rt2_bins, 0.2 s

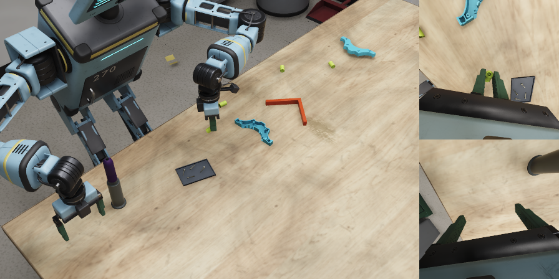R 521 -429 104, 0 0 -100, 0 100 0, 110. L 468 120 78, 4 3 -100, 77 -63 2, 16. Base. Camera 1402 -717 1251, -53 47 -70, 69 73 -4

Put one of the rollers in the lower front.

0 128 128 128 128 128 128 0 152 155 128 158 104 116 255 128 128 128
